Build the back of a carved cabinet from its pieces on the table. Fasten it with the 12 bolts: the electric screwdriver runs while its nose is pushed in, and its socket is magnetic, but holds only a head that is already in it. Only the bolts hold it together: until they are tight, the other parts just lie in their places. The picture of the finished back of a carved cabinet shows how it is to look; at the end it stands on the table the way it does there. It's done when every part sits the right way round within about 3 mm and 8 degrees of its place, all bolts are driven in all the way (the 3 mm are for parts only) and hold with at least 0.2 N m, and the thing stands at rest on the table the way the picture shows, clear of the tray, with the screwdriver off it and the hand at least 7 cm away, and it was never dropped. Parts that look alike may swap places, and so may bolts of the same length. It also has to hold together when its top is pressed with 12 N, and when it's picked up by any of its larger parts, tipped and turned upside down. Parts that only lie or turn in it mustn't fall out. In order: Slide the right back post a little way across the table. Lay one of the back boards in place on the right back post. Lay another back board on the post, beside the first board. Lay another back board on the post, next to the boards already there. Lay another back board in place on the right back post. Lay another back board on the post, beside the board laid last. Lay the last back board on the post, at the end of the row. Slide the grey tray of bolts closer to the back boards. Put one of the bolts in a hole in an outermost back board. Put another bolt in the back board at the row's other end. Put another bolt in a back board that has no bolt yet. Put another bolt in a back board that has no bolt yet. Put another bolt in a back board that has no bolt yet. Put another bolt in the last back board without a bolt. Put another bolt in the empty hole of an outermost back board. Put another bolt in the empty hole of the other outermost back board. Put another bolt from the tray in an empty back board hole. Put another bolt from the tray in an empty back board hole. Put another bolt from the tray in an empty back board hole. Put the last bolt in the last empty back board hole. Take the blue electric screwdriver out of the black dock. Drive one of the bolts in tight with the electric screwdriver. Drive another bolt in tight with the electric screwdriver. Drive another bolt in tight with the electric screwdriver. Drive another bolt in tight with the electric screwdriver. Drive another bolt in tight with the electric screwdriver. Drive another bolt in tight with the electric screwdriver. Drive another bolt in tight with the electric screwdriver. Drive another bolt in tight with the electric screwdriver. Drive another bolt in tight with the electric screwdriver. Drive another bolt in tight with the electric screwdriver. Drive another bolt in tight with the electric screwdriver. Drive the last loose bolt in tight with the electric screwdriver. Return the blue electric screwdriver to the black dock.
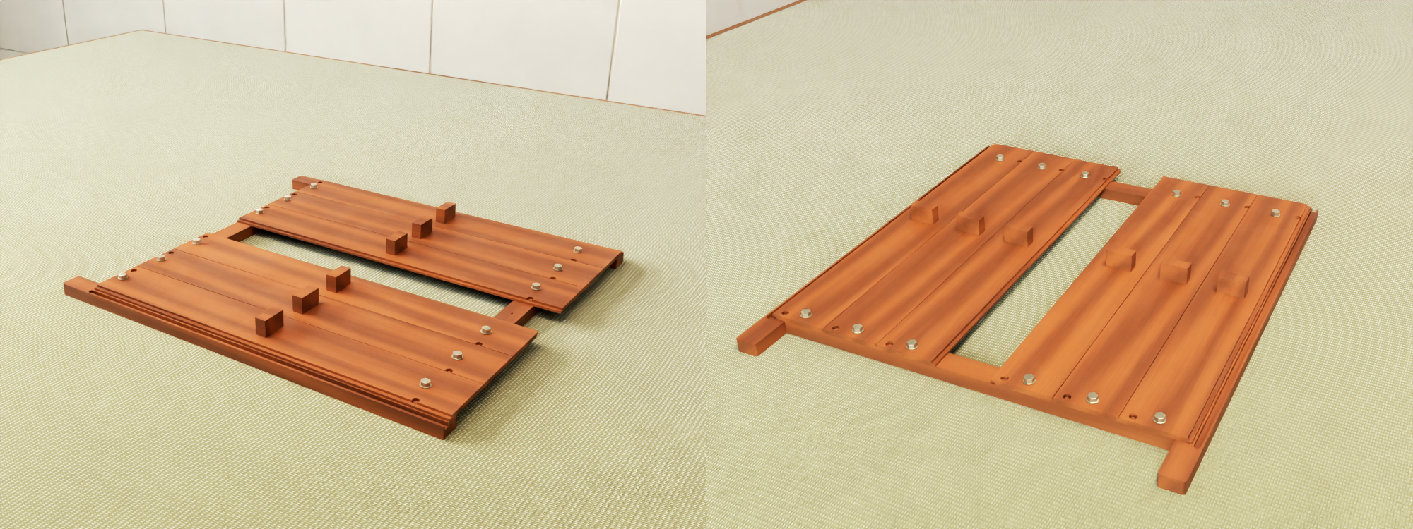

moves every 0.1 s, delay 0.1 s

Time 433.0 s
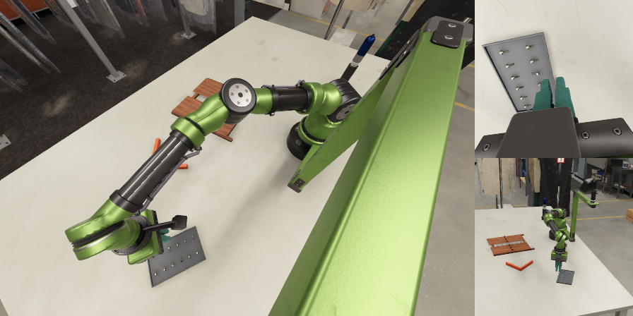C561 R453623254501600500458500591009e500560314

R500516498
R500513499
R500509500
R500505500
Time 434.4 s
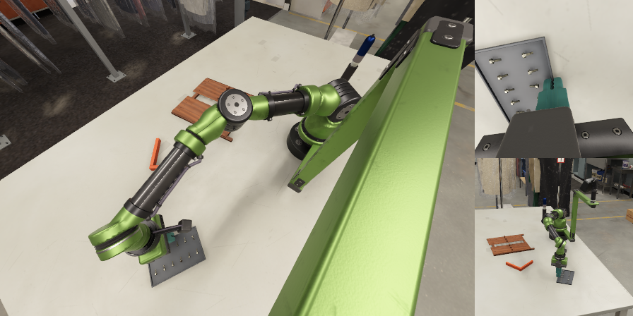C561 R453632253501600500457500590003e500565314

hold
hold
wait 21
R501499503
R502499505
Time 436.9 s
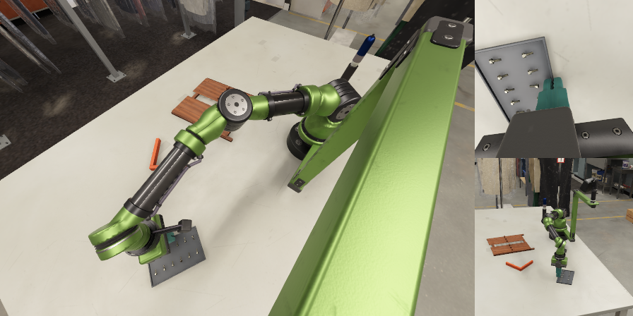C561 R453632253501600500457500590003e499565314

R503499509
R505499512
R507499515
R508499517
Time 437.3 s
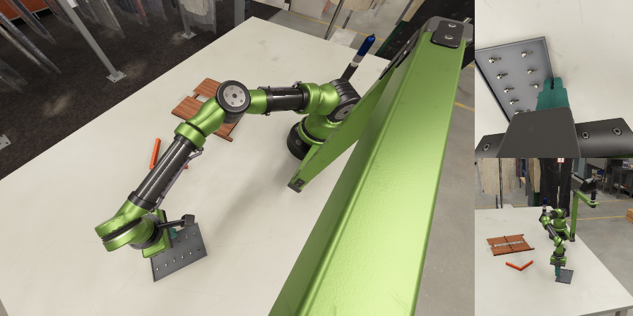C561 R454632257500600500458500591003e499564318

R509499518
R509499518
R509499518e498496520
R509499517
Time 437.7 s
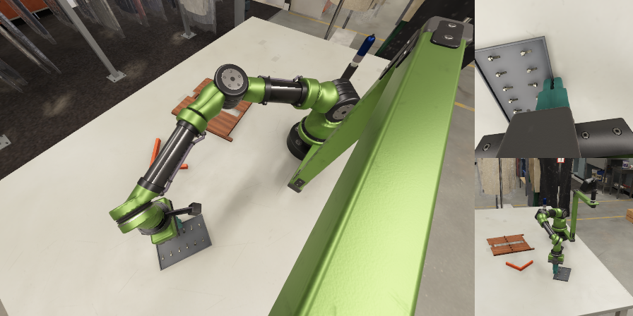C561 R457632263500600500458500591003e497560327

R509499517
R509499517
R509499518
R508499517
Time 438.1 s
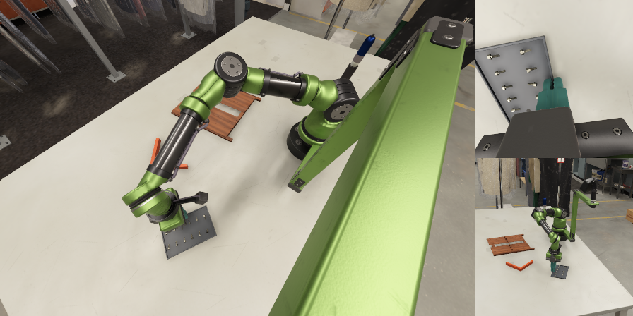C561 R460632270500600500458500591003e497559335

R507499516
R507499514
R506499510
R504499507
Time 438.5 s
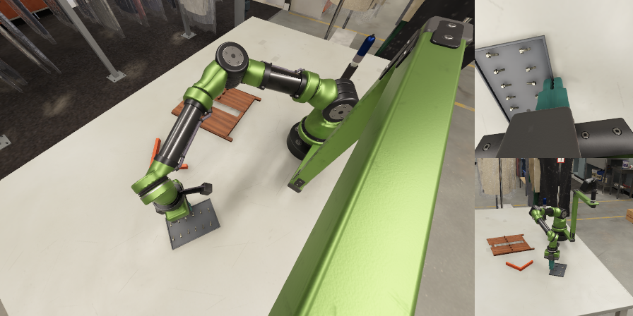C561 R463632275500600500458500591003e498557341

hold
hold
hold
hold
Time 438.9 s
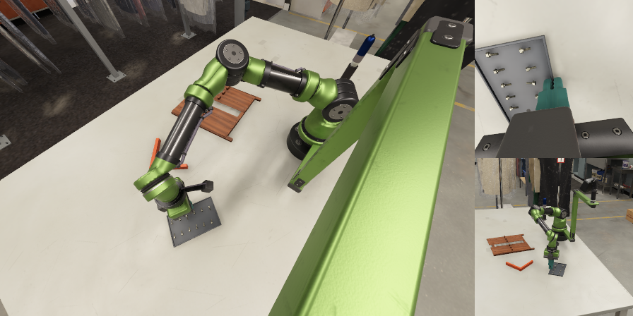C561 R463632276500600500458500591003e498556343

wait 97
R501499501500499499514
R501499501500499499507
hold
hold
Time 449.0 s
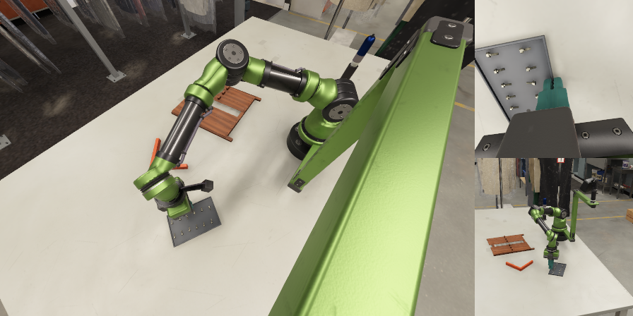C561 R463632276501600500458501591003e498556343

hold
hold
hold
hold
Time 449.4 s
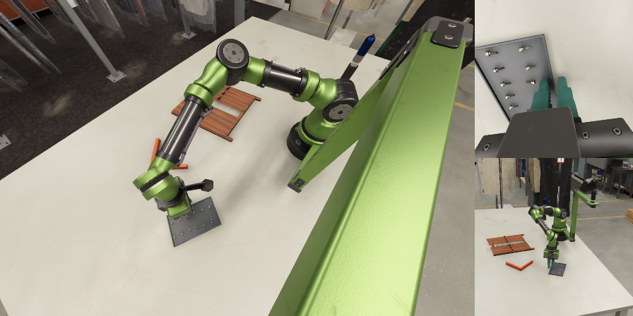C561 R463631276501600500457500590010e498556343

R500499500
R500496500
R501491500500499500500
R502487499500497500500e502495502
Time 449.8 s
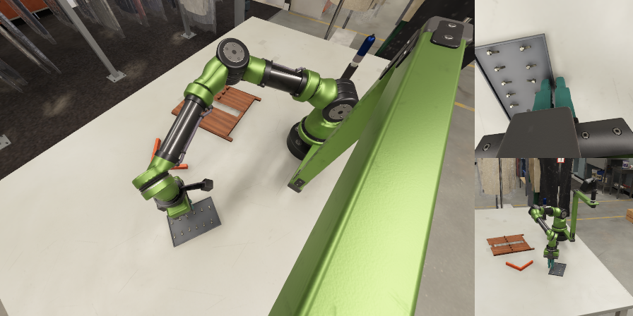C561 R463630276501600500457500590010e498556343

R503487499500493500500
R504490499500488501500
R506493499500485501500
R507497498500483500500
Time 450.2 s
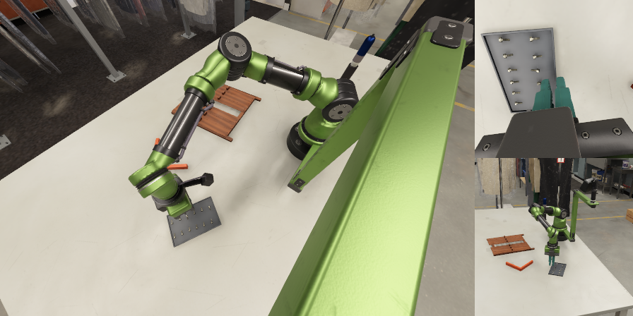C561 R465625276500600500446500584010e499553344

R507499498500482500500
R507500499499481500500e500500504
R507499499499481501500
R508499499500482501500
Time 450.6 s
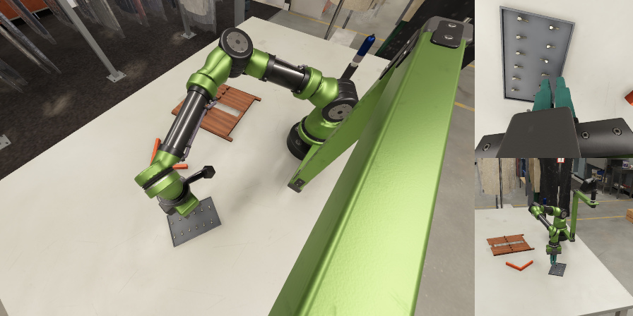C561 R468625276500600499425501566010e500552344

R508499498500482500500
R508499498499481500500e500501503
R508499498499481500500
R507499499500481500500
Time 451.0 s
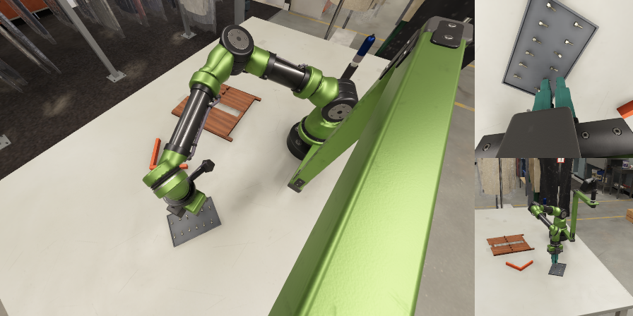C561 R471624275500600498410501543010e500551346

R507499499500482500500
R507499498499482500500
R507499498499481500500
R508500499499481500500e500501503
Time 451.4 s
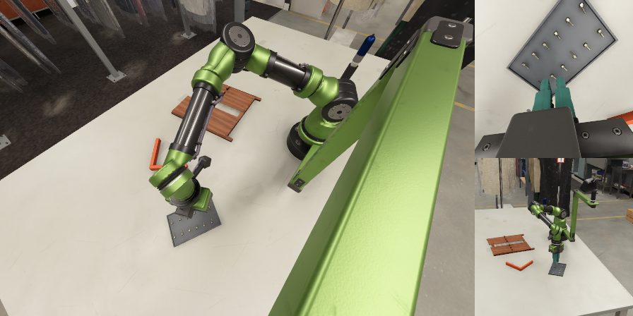C561 R474624274500600497401501517010e501550346

R508500499499482500500
R508499498500482500500
R508499498500481500500
R508499498500481500500e500501501
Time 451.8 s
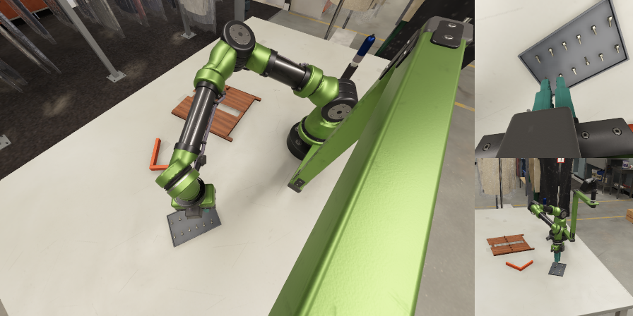C561 R478623273501600496401501489010e501549347

R507499498499482500500
R506499499499484499500
R505499499500487499500
R504499499500491500500
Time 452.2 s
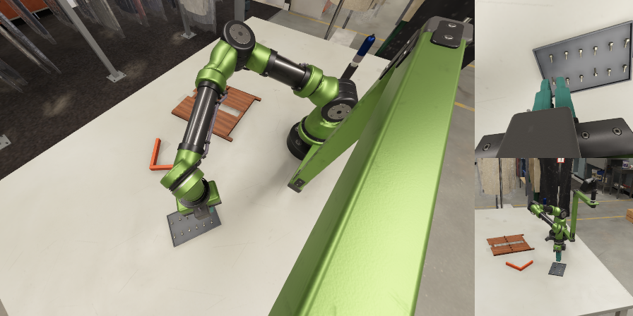C561 R480623273503600496407501464010e501550348

R503500500500495500500
R501500500
hold
hold
hold
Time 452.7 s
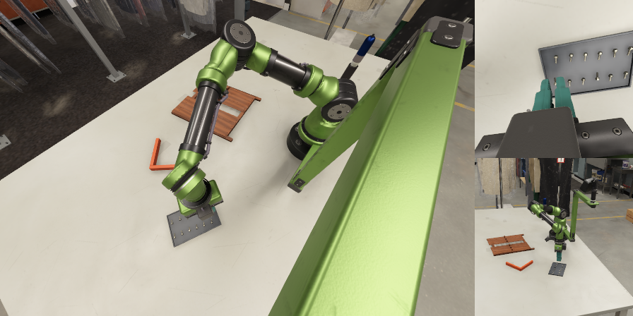C561 R481623273503600496409501458010e501549348

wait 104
R500500500500502500500
R499500500500504500500
R498500500500508500500
R496500499500512500500
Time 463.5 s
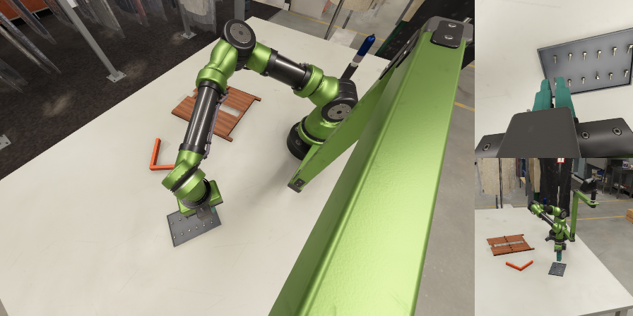C561 R481623273503600496407501462010e501549348

R495500499500516500500e499503500
R495500499500518500500
R495500499500519500500
R494500499500519500500
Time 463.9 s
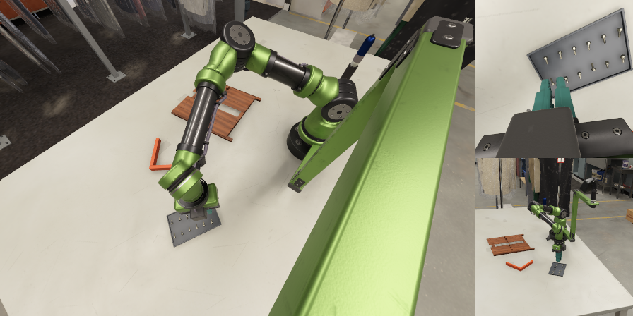C561 R479623272502600495401501485010e501550347

R494500499500519500500
R495500499500519500500e499503499
R495500499500519501500
R494501499500519501500
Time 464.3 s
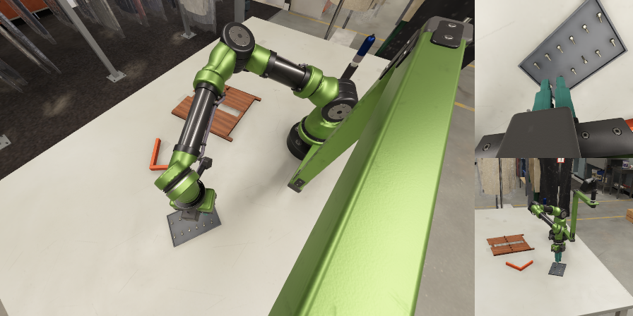C561 R477623272501600495401501514010e501550346

R494500499500519500500
R495500500500519500500
R495500500500519500500
R494500499500519500500e498504498
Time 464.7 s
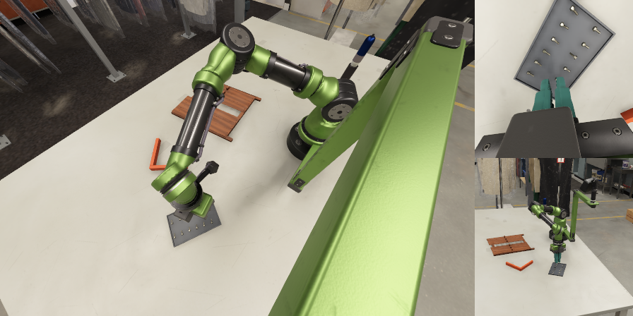C561 R475623272499600496409500541010e501550346

R494500499500519500500
R495500499500518500500
R495500499500518500500
R495500499500519500500
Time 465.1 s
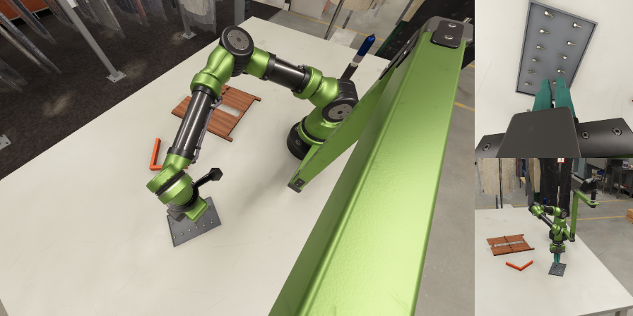C561 R472623271497600497424500565010e500551344

R494500499500519500500
R494500500500519500500
R495500500500519500500e499504499
R495500499500519500500
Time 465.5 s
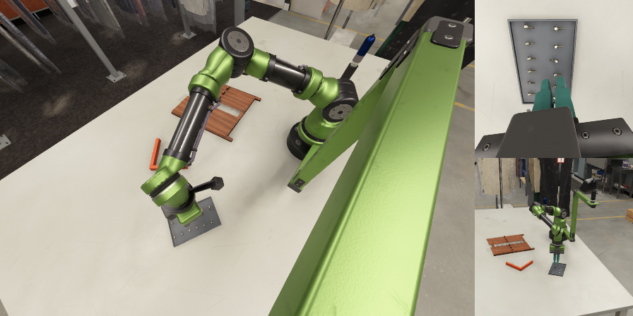C561 R470623271497600498445500584010e500550343

R495500499500519500500
R495500499500519501500
R495500500500519500500
R494500499500519500500
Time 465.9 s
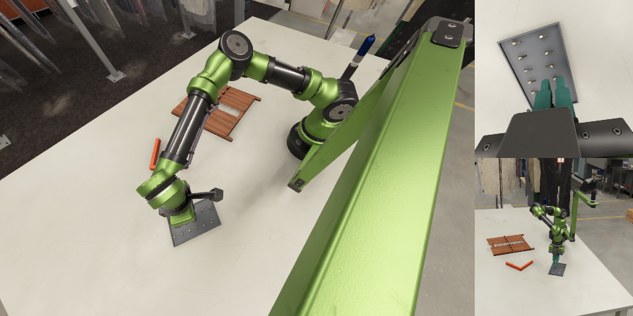C561 R468623270496600499471500596010e500551341

R494499499500519500500
R495499499500518500500e499504497
R495500499500518500500
R495501499500519500500
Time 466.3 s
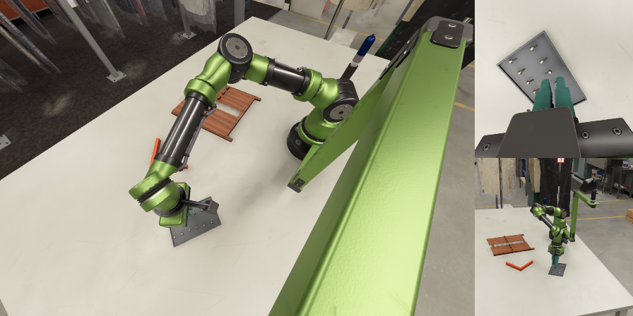C561 R465623270496600501498499600010e499552340

R495500499500519500500
R495500500500519500500
R495500500500519500500
R495501500500519500500
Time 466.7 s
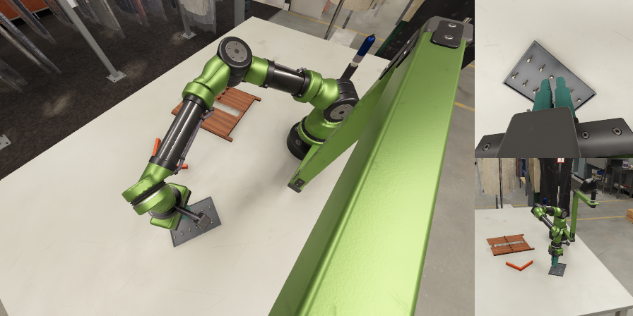C561 R463623270496600502527499596010e499552337

R495500499500519501500e498505497
R495500499500519501500
R495500499500519500500
R495500500500519500500
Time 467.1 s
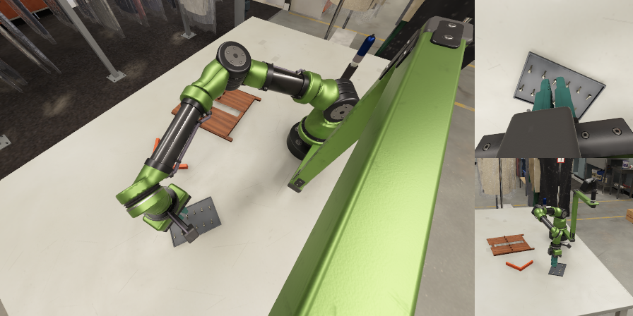C561 R461623269496600503553499585010e499554336

R495500500500518500500
R495500499500518500500
R495500499500519500500
R495500499500519500500
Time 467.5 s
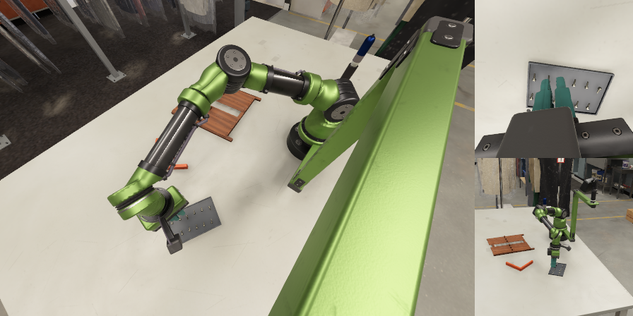C561 R459623269497600505574499567010e499554333

R495500500500517500500
R496500499500515500500e499505498
R497500499500511500500
R498500499500507500500
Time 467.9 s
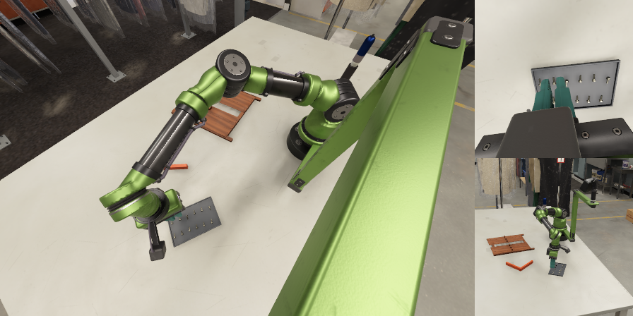C561 R457623269499600505588499547010e498555331

R499500500
hold
hold
hold
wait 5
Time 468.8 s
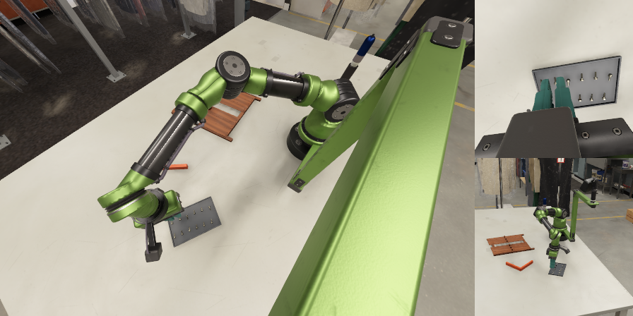C561 R457623269499600505590499544010e498556331

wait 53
R501503498
R503506495
R505511491
R507515488
R506515490500499500500
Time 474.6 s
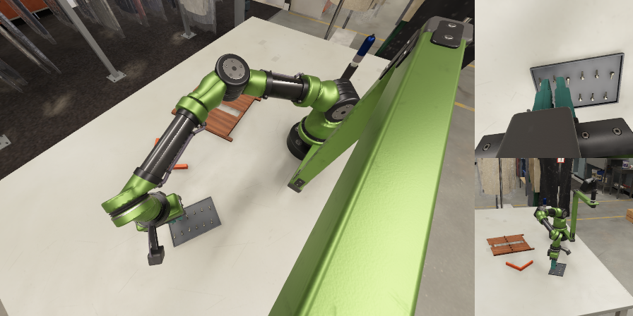C561 R458626267499600505590499544010e498557330

R504513494
R501509498
R500505499
R500502500
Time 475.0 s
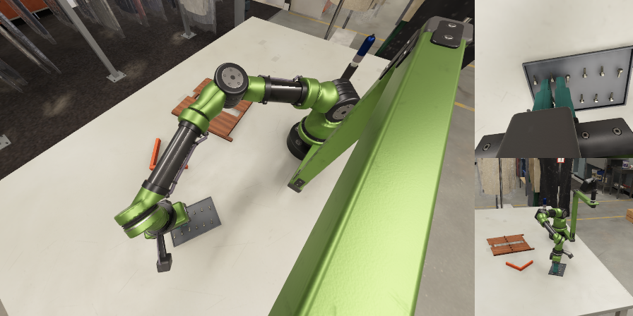C561 R460631264499600506590499544010e497560328

R500501500
hold
R500500500500500500491
hold
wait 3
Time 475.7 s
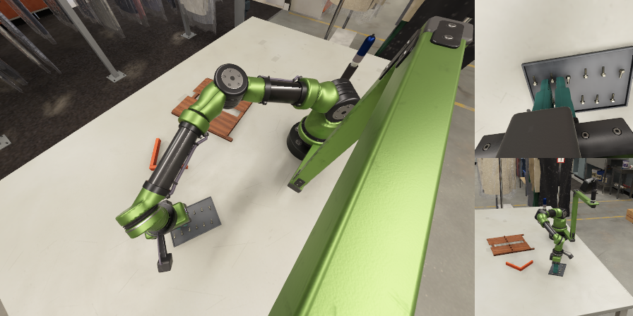C561 R460632264499600505590499544010e497560327

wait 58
R500499500
R500496500
R498492503499501500500
R495488508497503499500
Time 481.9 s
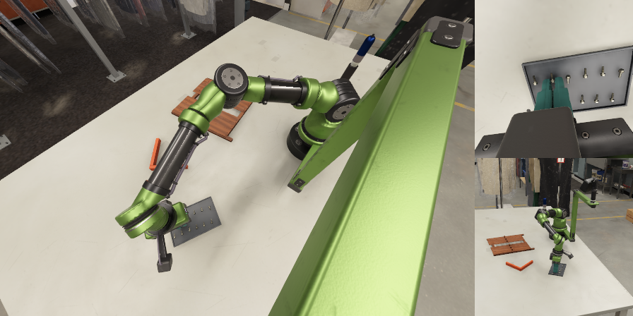C561 R460631264499600506590499544006e498560327

R492486515494505497500
R488485523491508496500e498501533
R483487531489510495500
R481490536487511495500
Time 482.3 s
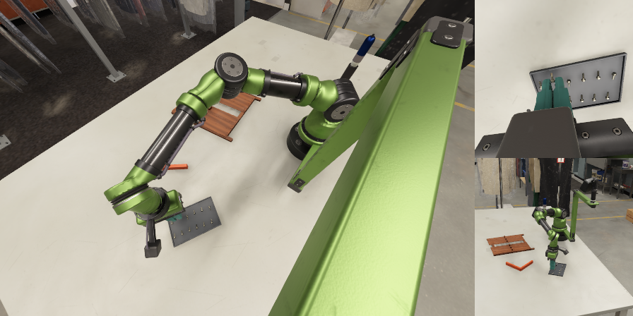C561 R456625270502600497593499538006e497559336

R480491539486511496500
R481492541486512496500
R482492542485512497500e509513545
R484493543485512498500
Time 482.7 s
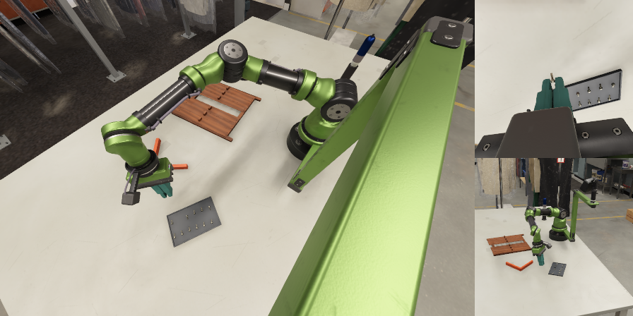C561 R448621286506597477598499522006e499561355

R486493544486512498500
R487494546486512498500e517517541
R489495547485512499500
R491496549485512500500
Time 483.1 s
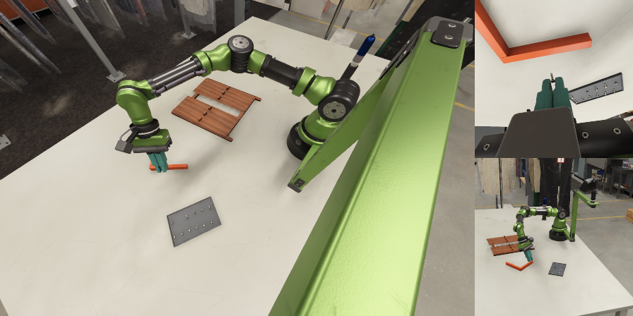C561 R442618305503589455600499504006e504568374

R493496549485512501500
R495497550485512502500e528522535
R498498550486511502500
R500499550486511502500
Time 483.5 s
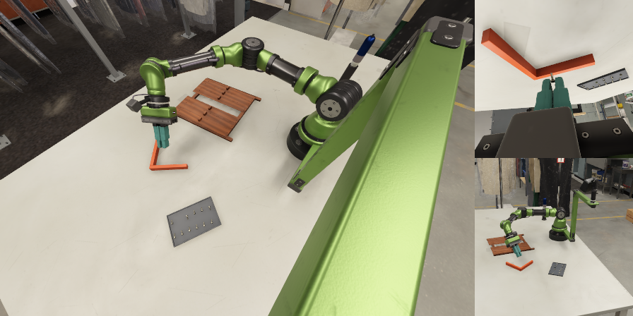C561 R438616326492577437599499486006e515576390

R502500549486512503500e533527526
R504500548486512504500
R506501547486512505500
R507501546486512505500
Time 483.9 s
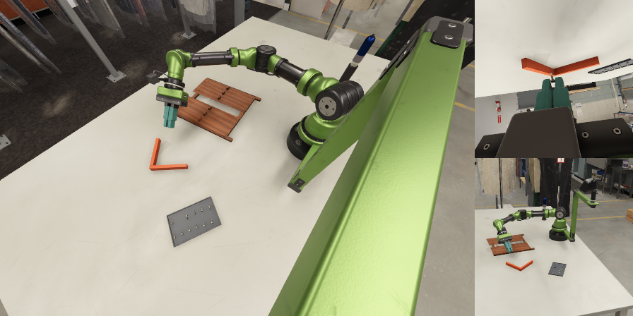C561 R439616347477561425595499470006e529587402

R508503544487511506500
R508505541488511506500e531520509
R507507535489510505500e526513507
R506509526492507504500e519508505
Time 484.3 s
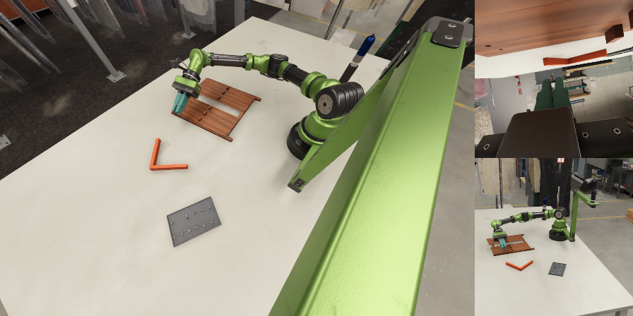C561 R442617366459543420589499454006e543597407

R504510516495504503500e512504503
R502509507
R500506502500501500500
hold
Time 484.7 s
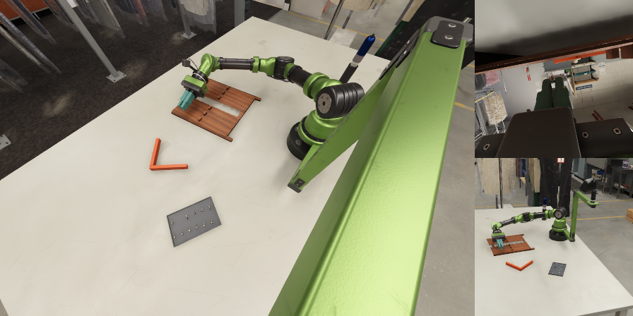C561 R444620374451534420585499448006e549599409

hold
R500500500
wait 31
R499500501
R498501501
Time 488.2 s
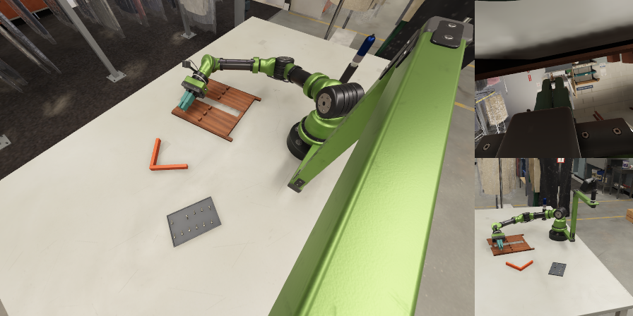C561 R444621374451535420585499447006e549599409

R497501502
R496501503
R495500504
R494501503
